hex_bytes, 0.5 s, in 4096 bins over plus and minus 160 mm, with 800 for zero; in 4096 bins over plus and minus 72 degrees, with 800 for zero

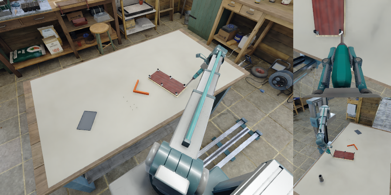R 381 757 792, -37 93 3, 63 23 74, 28. Base. Camera 902, 0 79 61, 100 0 0

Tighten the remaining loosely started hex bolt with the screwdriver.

94865D8366F16D7804FFF800800800
